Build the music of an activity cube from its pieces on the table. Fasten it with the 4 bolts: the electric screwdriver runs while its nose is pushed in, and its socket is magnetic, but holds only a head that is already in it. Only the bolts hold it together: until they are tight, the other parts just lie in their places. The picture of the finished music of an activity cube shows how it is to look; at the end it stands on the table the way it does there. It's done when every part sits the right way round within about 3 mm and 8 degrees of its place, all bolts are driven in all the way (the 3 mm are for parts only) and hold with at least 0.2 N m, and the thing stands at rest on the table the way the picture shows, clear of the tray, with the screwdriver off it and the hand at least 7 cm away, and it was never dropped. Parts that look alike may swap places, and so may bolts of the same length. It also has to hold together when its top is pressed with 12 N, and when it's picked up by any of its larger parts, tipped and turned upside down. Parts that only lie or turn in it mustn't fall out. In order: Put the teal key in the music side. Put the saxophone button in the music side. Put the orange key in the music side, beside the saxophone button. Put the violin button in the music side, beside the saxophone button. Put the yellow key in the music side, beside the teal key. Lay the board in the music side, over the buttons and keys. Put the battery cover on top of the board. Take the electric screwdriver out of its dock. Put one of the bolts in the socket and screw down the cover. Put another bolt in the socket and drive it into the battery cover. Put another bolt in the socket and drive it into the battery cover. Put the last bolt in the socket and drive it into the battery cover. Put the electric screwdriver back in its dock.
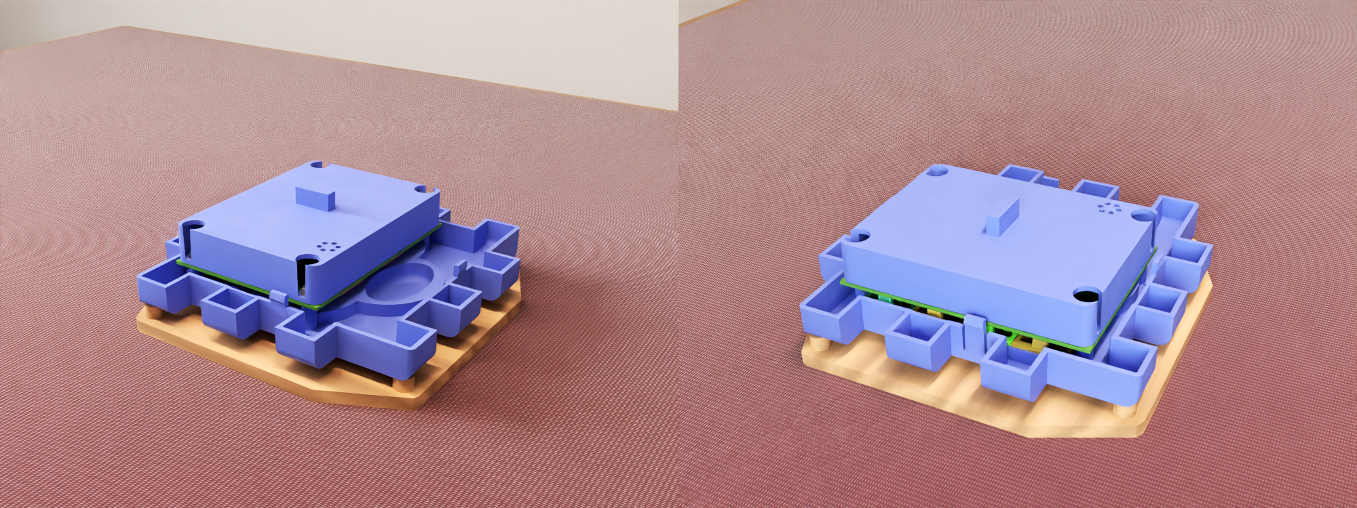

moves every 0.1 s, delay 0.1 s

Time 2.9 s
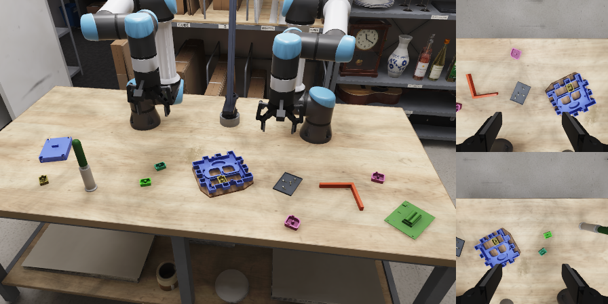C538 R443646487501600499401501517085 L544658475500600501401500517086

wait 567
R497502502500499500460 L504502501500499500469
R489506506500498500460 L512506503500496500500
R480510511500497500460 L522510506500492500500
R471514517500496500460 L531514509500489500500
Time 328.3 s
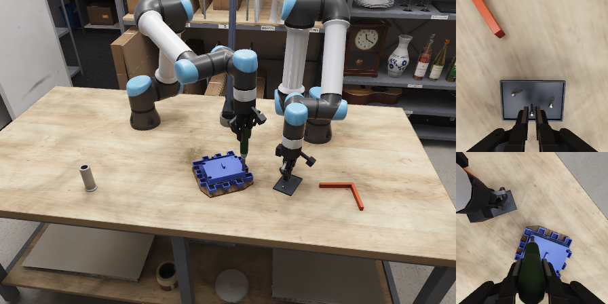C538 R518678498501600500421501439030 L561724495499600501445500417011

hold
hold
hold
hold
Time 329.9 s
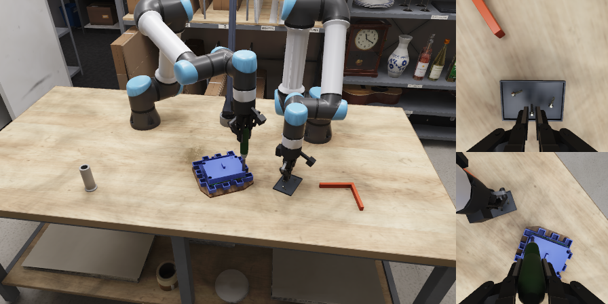C538 R518678498502600500421501439030 L561724495499600501445500417011

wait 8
R499505500500497501500
R499502500500495501500
R499494500500496500500
R499488501
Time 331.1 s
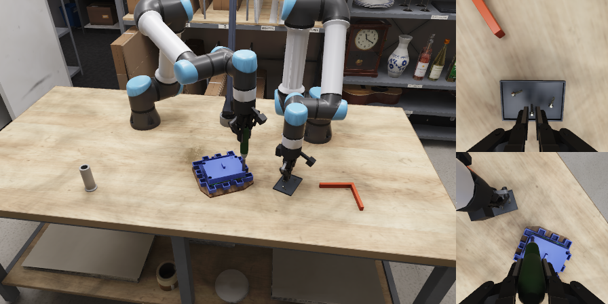C538 R518677498502600500424501435030 L561724495499600501445500417011

R500490501
R500494500500500501500
hold
hold
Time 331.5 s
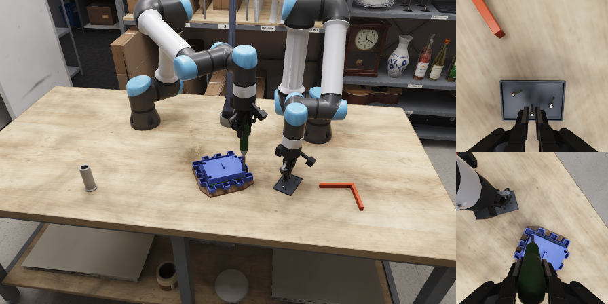C538 R518674498502600500424501435030 L561724495499600501445500417011

hold
hold
hold
hold
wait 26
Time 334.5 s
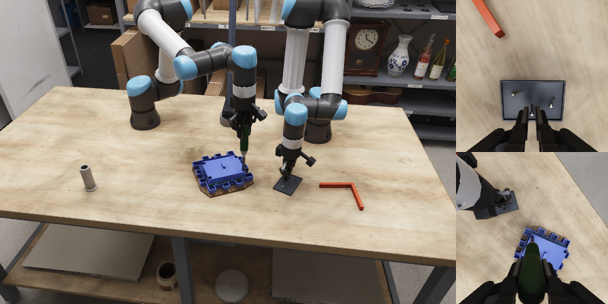C538 R518674498502600500424501435030 L561724495499600501445500417011

hold
hold
hold
hold
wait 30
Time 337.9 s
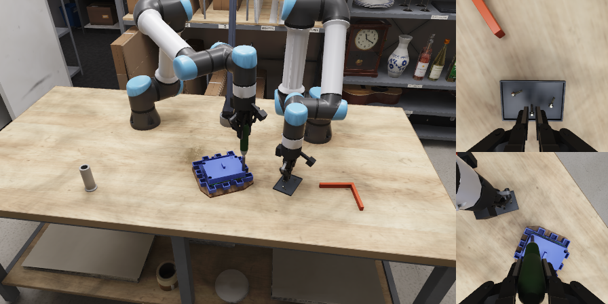C538 R518674498502600500424501435030 L561724495499600501445500417011

hold
hold
hold
hold
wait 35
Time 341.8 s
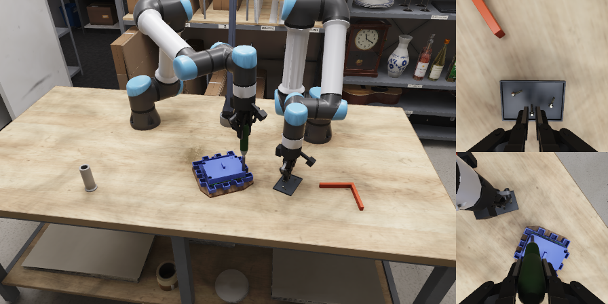C538 R518674498502600500424501435030 L561724495499600501445500417011

hold
hold
hold
hold
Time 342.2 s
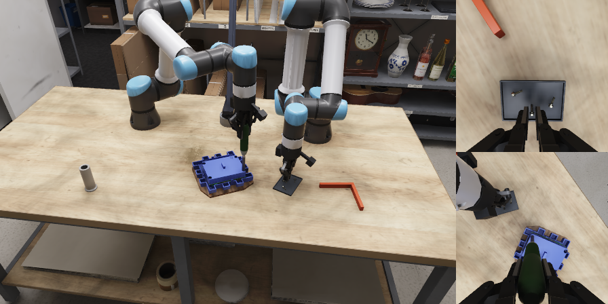C538 R518674498502600500424501435030 L561724495499600501445500417011

hold
hold
hold
hold
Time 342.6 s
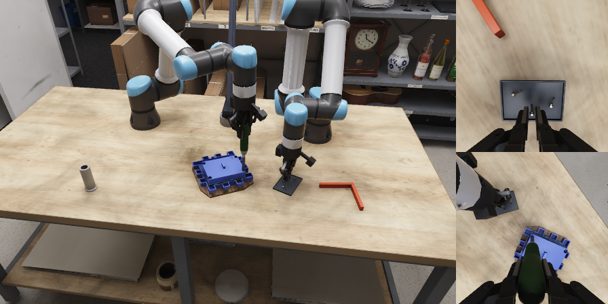C538 R518674498502600500424501435030 L561724495499600501445500417011

hold
hold
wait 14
L500502500500499500500
L501504500500498500500
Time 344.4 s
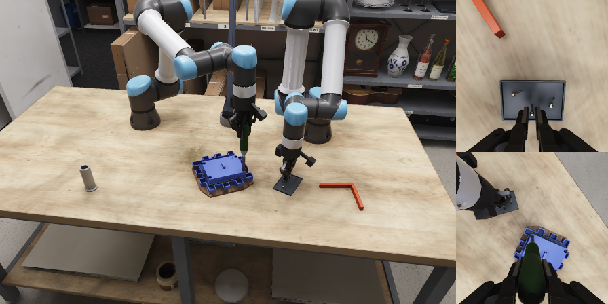C538 R518674498502600500424501435030 L561724495499600501445500417011

L501505500
L501506500500499500500
L501506500
L501505500500499500500
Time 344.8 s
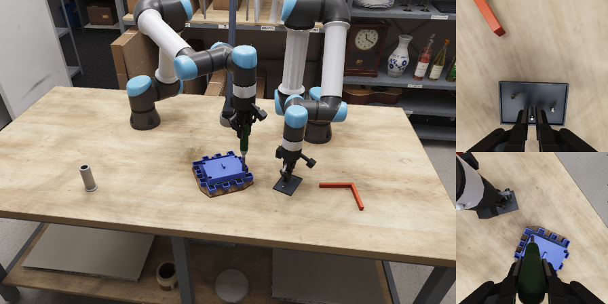C538 R518674498502600500424501435030 L561726495499600501447501415011

L500504500
L499505500
hold
L500501500
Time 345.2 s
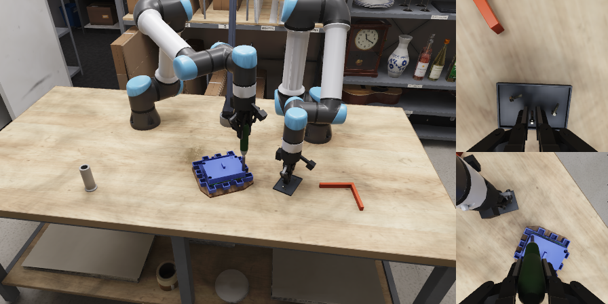C538 R518674498502600500424501435030 L561729495499600501447501415011

hold
hold
hold
hold
hold
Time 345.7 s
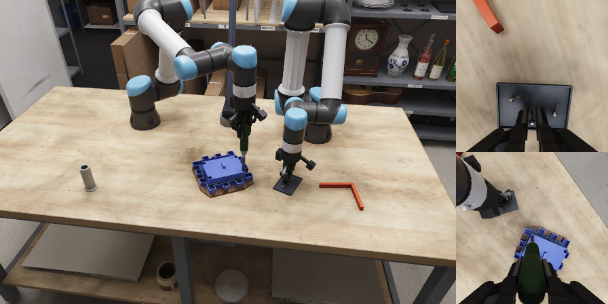C538 R518674498502600500424501435030 L561728495499600501447501415011

hold
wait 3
L500500500500500500489
hold
hold
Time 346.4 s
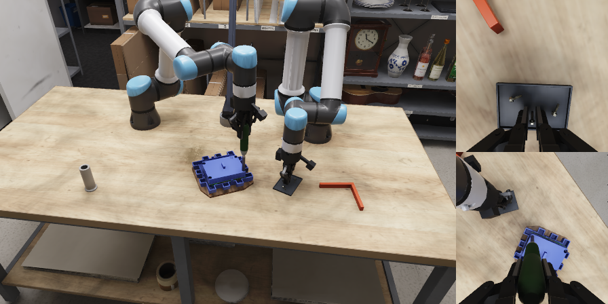C538 R518674498502600500424501435030 L561728495499600501447501415011

hold
L500498500
L501494500
L501490500
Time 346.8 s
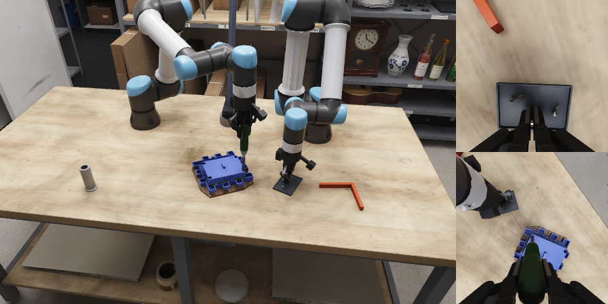C538 R518674498502600500424501435030 L561728495499600501447501415003

L500488500
L499488500
L500489500
L501492501
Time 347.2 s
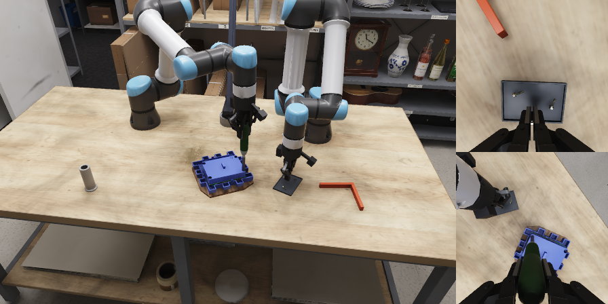C538 R518674498502600500424501435030 L561723495499600501447500415003

hold
L500499500
hold
hold
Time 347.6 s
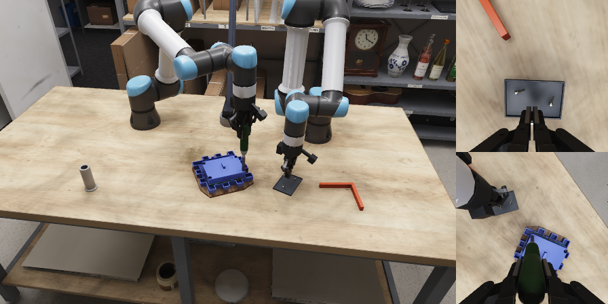C538 R518674498502600500424501435030 L562721495499600501447500415003

R500499500501500501500
hold
R500499500500500501500
hold
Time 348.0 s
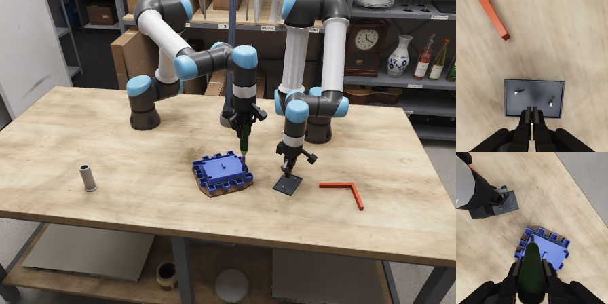C538 R518674498502600500424501435030 L562721495499600501447501415003

hold
hold
hold
hold
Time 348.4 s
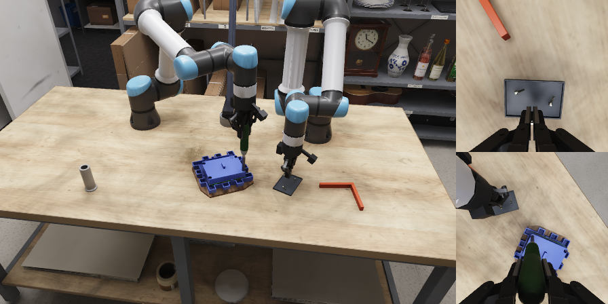C538 R518674498501600500424501435030 L562721495499600501447501415003

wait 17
L500499500
L501490500
R499498500 L500479500
R500491501 L493470497501497506500
R500480501 L483465493503494514500
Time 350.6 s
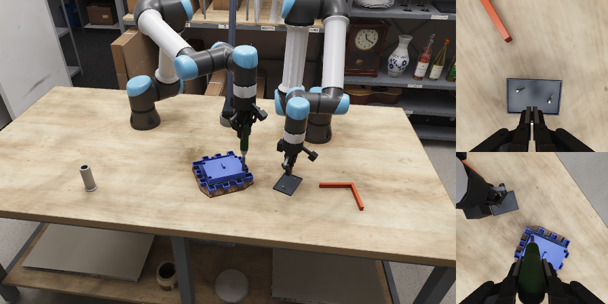C538 R518674498501600500424501435030 L562717495499600501447500415003

R497467500500500498500 L474473491506491522500
R492457498499501493500 L467483490508488528500
R481457494498503484500 L465488490509487530500
R469461490497505475500 L465487489510487531500
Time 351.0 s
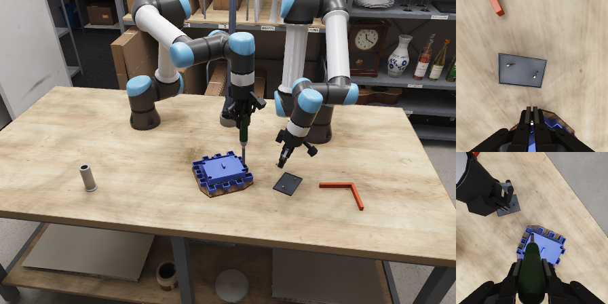C538 R516662498506600499424504435030 L551705492471596506460494409003

R466471489498505471500 L467487490511489530500
R471480489498504472500 L469488491511490529500
R486496491499503482500 L475491493509492523500
R500509494499502492500 L482495495507495516500
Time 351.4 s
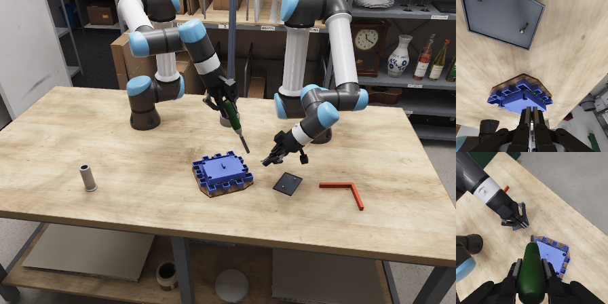C538 R504648494543590493427530439030 L537699489433574512479497402003

R505511497 L490498497504497509500
R503504499500500499500
L500500500
hold
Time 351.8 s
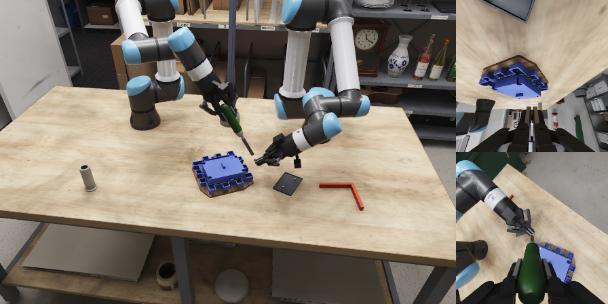C538 R504651493549587491428535440030 L532698487423562513484501401003

R499499500 L500500500
hold
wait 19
R500500500 L500499500
R501501500 L500496501
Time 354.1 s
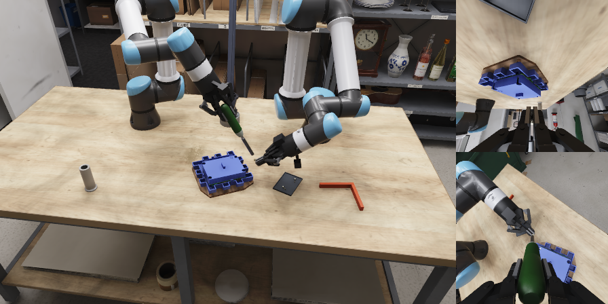C538 R504651493549587492428535440030 L532698487423562513484501401003

R501502500 L499494501
R501503500 L498494501
R501503499 L498494501
R502502499 L498494501
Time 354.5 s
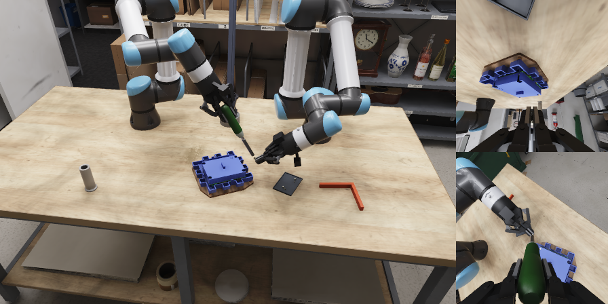C538 R504653493549587492428535440030 L531696488423562513484501401003

R501501499501501500500 L498495501
R501501500503506499500
R501502500506511499500 L498498500
R501502501509518499500
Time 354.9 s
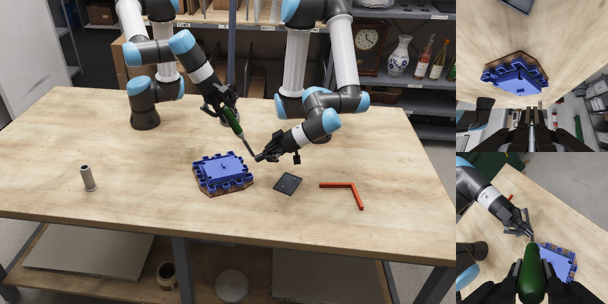C538 R504653492549587492426537444030 L531694488423562513484501401003

R501501501512523498500
R501501501514527498500
R501501501516529497500
R501501500517531497500
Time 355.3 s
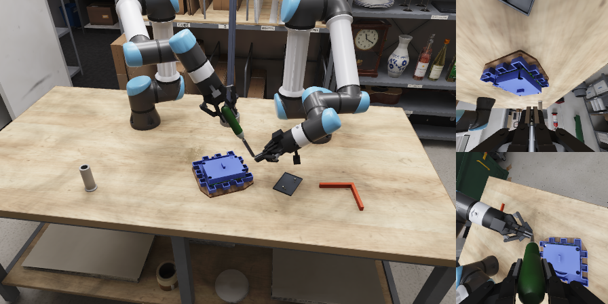C538 R505653493549587491414546477030 L531694488423562513484502401003

R501501500516530497500
R501501500515527498500
R500501500512523498500
R500500500509515499500
